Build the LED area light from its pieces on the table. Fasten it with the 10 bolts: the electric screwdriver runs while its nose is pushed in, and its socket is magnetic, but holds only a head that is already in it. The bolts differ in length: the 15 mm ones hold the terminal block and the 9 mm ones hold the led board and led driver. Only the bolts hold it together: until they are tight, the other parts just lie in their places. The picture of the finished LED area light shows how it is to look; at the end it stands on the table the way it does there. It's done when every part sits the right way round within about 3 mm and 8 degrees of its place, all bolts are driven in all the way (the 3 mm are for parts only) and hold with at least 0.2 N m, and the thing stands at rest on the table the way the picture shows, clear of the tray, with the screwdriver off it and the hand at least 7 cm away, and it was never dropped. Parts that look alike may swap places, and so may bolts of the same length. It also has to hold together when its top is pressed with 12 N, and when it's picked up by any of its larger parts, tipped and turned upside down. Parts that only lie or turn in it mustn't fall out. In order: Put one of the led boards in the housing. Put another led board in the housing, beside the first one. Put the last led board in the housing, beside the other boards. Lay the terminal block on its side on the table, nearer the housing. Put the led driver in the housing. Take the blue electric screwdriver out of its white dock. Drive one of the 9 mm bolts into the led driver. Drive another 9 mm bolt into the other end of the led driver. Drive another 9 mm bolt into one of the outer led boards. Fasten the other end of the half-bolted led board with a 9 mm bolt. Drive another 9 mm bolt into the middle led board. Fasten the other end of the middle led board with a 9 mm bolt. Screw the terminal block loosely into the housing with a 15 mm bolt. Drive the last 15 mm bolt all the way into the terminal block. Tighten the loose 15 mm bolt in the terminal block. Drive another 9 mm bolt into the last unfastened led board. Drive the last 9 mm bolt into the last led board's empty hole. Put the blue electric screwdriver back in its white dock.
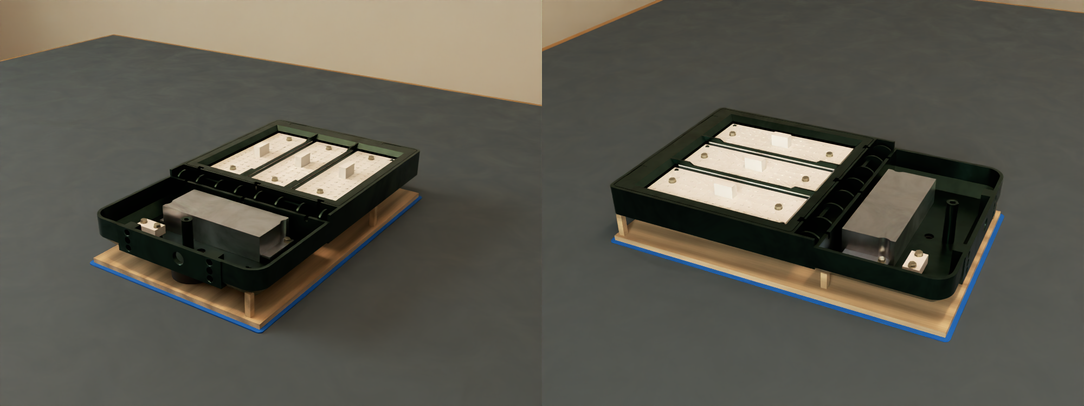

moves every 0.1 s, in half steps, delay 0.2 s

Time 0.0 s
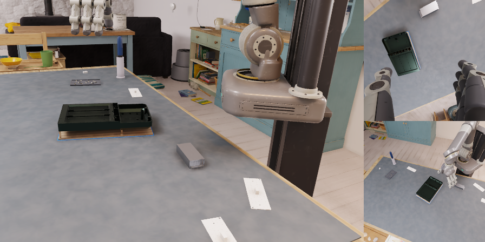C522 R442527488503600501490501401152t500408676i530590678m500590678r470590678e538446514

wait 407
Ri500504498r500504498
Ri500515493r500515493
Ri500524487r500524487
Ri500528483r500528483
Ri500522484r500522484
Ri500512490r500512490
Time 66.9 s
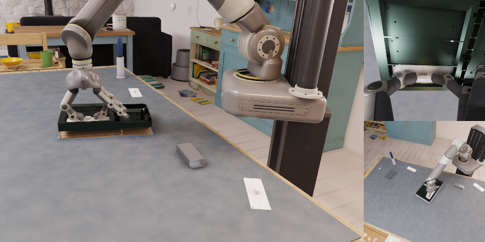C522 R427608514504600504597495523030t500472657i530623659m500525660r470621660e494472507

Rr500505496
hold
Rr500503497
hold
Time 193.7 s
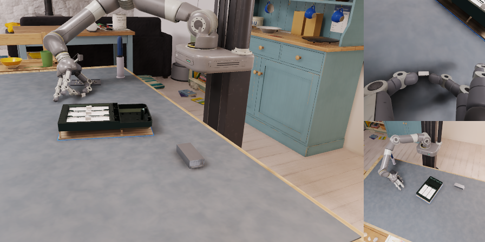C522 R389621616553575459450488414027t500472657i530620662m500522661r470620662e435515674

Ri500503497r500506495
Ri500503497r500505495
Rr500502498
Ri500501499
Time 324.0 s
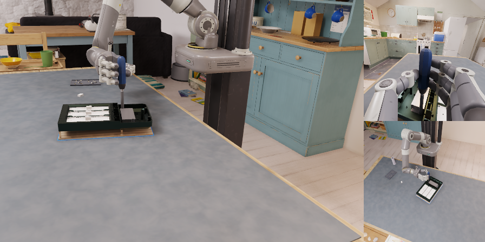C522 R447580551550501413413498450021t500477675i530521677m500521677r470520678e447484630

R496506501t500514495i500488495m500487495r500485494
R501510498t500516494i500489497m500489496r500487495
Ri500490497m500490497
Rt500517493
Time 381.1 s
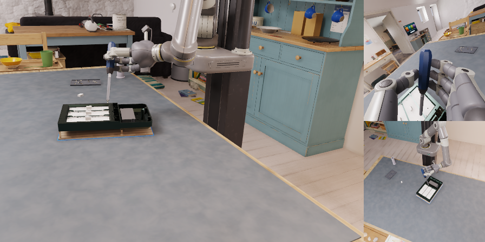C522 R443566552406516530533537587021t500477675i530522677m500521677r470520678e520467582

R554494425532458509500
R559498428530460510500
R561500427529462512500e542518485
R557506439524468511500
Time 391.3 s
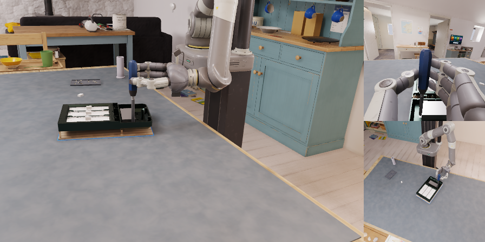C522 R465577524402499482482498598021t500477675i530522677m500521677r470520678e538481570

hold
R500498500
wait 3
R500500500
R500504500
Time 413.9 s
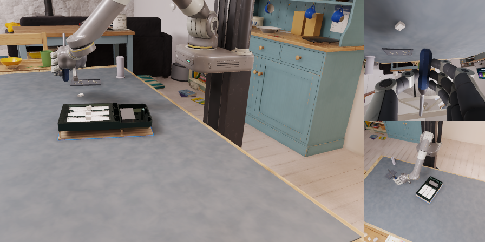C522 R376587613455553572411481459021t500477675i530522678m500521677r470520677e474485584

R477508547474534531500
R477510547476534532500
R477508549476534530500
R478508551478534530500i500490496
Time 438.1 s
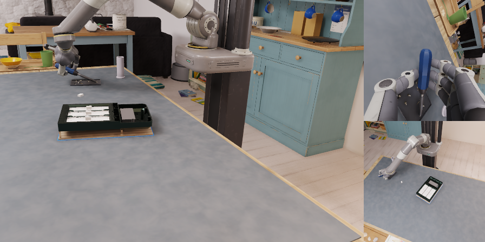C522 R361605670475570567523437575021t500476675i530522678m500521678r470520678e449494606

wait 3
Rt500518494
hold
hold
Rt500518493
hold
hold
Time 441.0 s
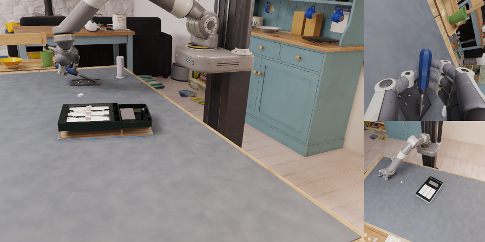C522 R361605670475570567523437575022t500476675i530521678m500521677r470520677e449494606

R499472490497498490500
R524474476494494479500
R541474464489490472500
R552476457488488466500
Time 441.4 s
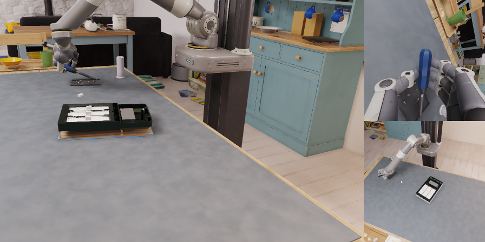C522 R361600669478572565519437576022t500476675i530521678m500521677r470520677e450490609

R558476451485486463500
R562476443482484462500
R562474437480482460500
R561474431475480459500
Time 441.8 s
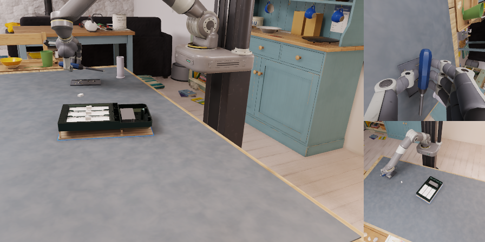C522 R373595659491582556495444582022t500476675i530521678m500521677r470520677e456480615

R559476428473480460500
R560478423472478463500
R560480421471478465500
R557480420467478466500
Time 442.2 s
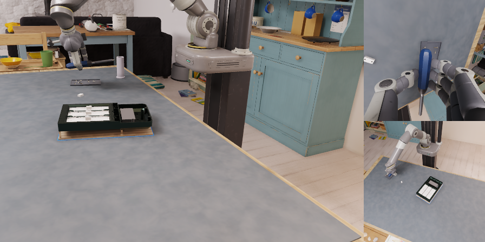C522 R386589644509591540467464588022t500476675i530521678m500521677r470520677e460473620

R553480421465476469500e505486530
R551480420464476471500
R552480417463476474500
R553480415461476476500i500491497
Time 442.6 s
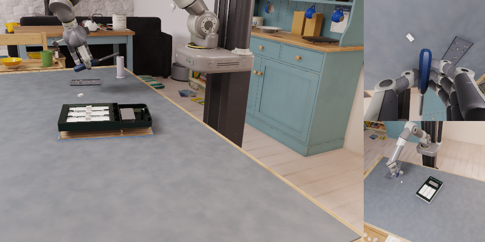C522 R399585626525594521446496584022t500476675i530521678m500521677r470520677e462469626

R553480415459476477500
R551478413458476479500
R549478412457478482500
R546480411455478484500
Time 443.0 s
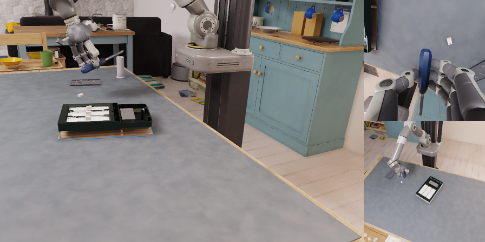C522 R410581608539592500433529569022t500476675i530521678m500521678r470520677e463467629

R542482410454478487500
R542482410453478489500
R540482412452478492500
R539482415450480492500
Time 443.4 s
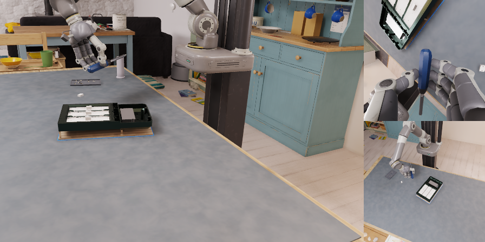C522 R420577588551584479427555542022t500476675i530521678m500521678r470520677e462468632

R536482418448482495500
R534482419449484499500
R529482422450486501500e480516523
R525482430451488502500
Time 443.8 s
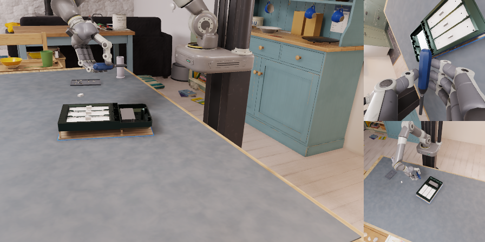C522 R428574569559569459426567506021t500476675i530521678m500521678r470520677e459470635

R520482435453490504500
R518480436453492504500
R515484439454492506500
R512486442454494508500
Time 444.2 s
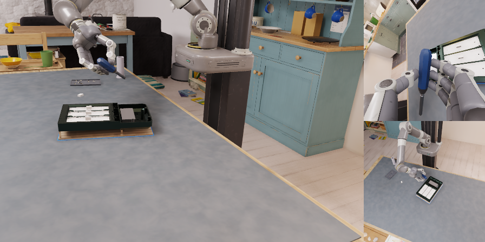C522 R433570553562553442425562476021t500476675i530521678m500521678r470520677e454474639

R511486447456496507500
R510488449457498509500
R506488450455500511500
R503488453455502511500
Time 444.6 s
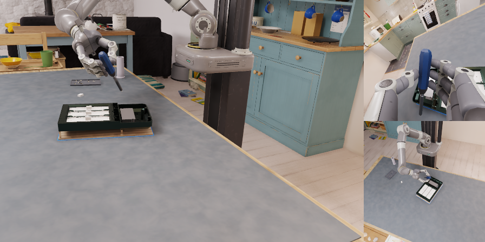C522 R436567539563535431424545453021t500476675i530521678m500521677r470520677e447482643

R501490456457504511500
R499494456458506513500
R499498463460506512500t500519493
R497502470464506511500
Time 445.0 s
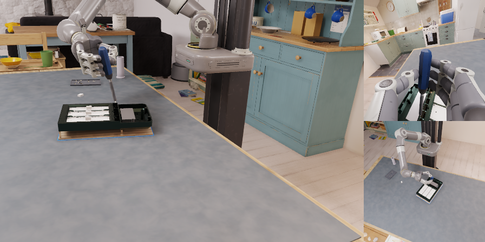C522 R436565528560516422421520443021t500476675i530521678m500521677r470520677e440492647

R497504478473506508500
R500506485483506505500
R501510491489504503500
R501516496
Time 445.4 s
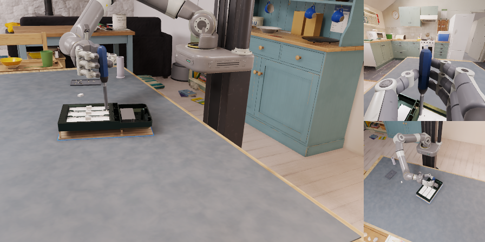C522 R436565521557501418418500443021t500476675i530521678m500521677r470520677e435503650

R499514498
R500506500
hold
Rr500490497
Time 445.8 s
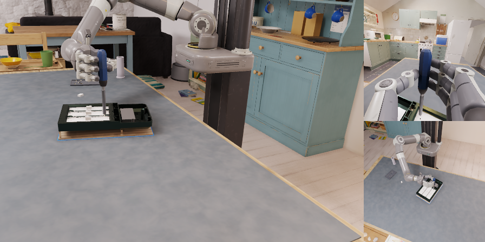C522 R436568520556499417417497444021t500476675i530521678m500521677r470520677e433506650

hold
hold
hold
hold
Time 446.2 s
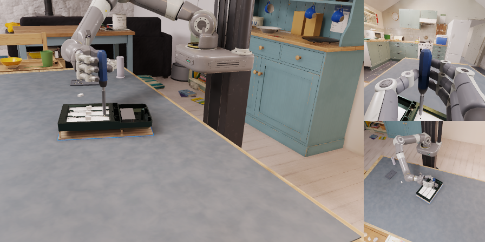C522 R436568520556499417417497444021t500476675i530521678m500521678r470520678e433506650

Rr500489496
hold
hold
hold
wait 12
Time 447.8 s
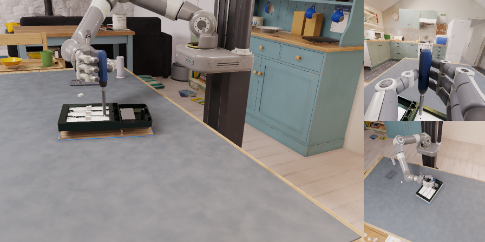C522 R436568520556499417417497444021t500476675i530522678m500521678r470520678e433506650

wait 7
Rt500519492
hold
hold
hold
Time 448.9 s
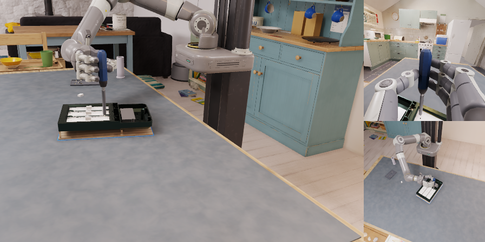C522 R436568520556499417417497444021t500476675i530522678m500521678r470520678e433506650

hold
hold
hold
hold
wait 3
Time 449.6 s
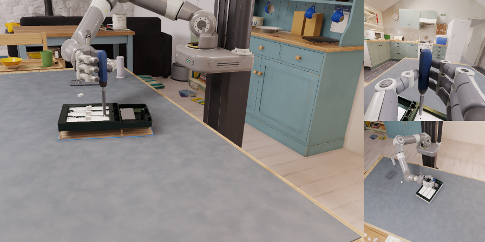C522 R436568520556499417417497444021t500476675i530522678m500521678r470520678e433506650

hold
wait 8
R500502500
R498504501501500502500
R499506502
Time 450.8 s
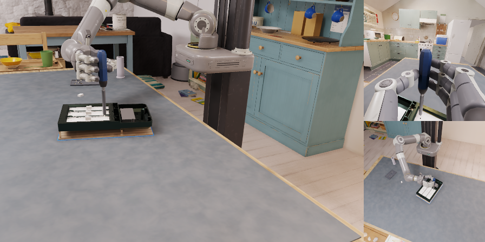C522 R436568520556499417417497444021t500476675i530522678m500521678r470520678e433507649

R499506502502500499500
hold
R500500500
hold
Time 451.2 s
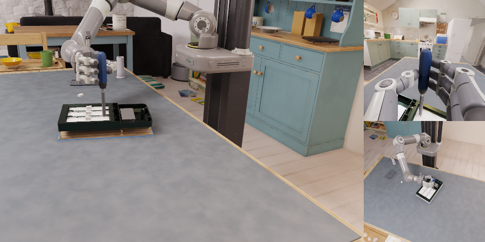C522 R435570521556500417417498444021t500476675i530522678m500521678r470520678e433507649

R500500500
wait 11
R500500500
R501506498
R501508498
R500504500
R499500502
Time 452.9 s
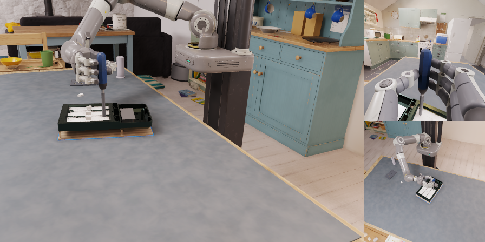C522 R435571520556500417417498444021t500476675i530522678m500521678r470520678e433508649

hold
hold
hold
hold
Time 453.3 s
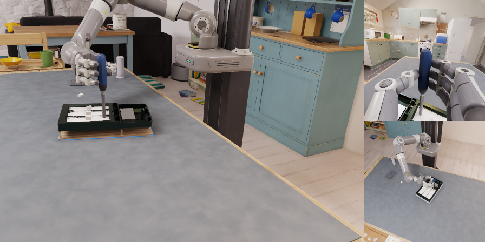C522 R435571521556500417417498444021t500476675i530522678m500521678r470520678e433508649

hold
R500500500
R500504500
R500510500m500492497
R500512500
R500514500
Rm500491497
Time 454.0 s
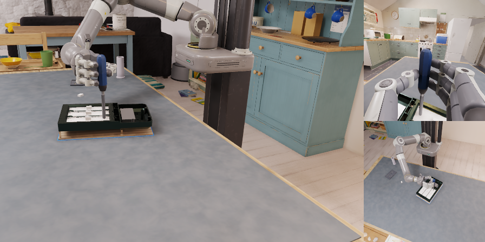C522 R435572520556500417417498444021t500477675i530522678m500521678r470520678e432509649

Rt500518493
hold
R501510502
hold
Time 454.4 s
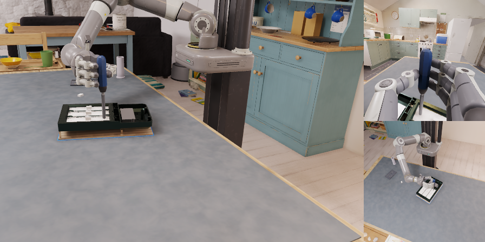C522 R435573520556499417417498444021t500477675i530522678m500521678r470520678e432509649

hold
R500510500
hold
hold
